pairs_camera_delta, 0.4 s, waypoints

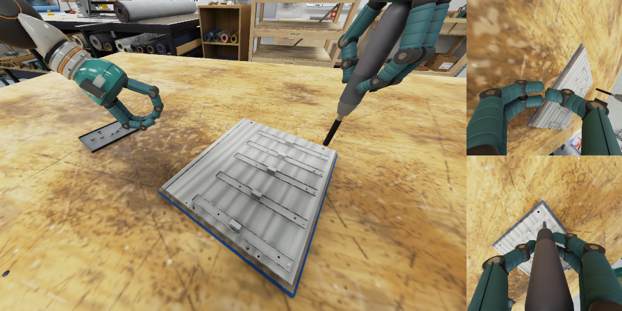R 201 -123 247, -2 72 69, 33 66 -68, 21, tips 0 -19 143, 12 20 146, -12 19 146. L -182 -87 373, 62 48 62, 77 -52 -36, 1, tips 0 10 129, 12 -9 130, -12 -8 131. Base. Head 15 45. Camera 278, 0 -71 -71

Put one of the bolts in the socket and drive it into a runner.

R: position x=+2 y=+15 z=+15 rotation rx=+0.2 ry=+0.0 rz=-0.1 grip=-15 thumb thumb_x=+0 thumb_y=+23 thumb_z=-11 index index_x=+0 index_y=-21 index_z=-8 middle middle_x=+0 middle_y=-18 middle_z=-7 | L: position x=-87 y=-17 z=+47 rotation rx=+5.1 ry=-3.8 rz=+27.1 grip=+4 thumb thumb_x=+0 thumb_y=+2 thumb_z=+0 index index_x=+0 index_y=-1 index_z=+0 middle middle_x=+0 middle_y=-3 middle_z=+0 | base forward=+0 left=+0 turn_left=+0.0 | head pan=-0.1 tilt=+0.0
